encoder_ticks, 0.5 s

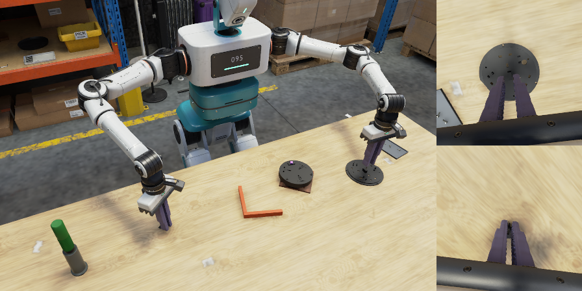R joints 99 67 -115 90 -85 67 163, 485 -414 17, 9 7 -99, 62 -78 1, 8. L joints 86 47 -88 71 -92 88 20, 558 356 61, 0 0 -100, -6 -100 0, 17. Torso joints 283. Base. Camera 1163 -539 927, -69 32 -65, 42 91 0
3170,2811,740,3075,1082,2808,3902,8,3025,2587,1042,2851,999,3046,2275,17,283,0,0,2048

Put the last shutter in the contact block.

3194,2798,774,3127,1077,2864,3661,7,3025,2587,1042,2851,999,3045,2275,17,283,0,0,2048
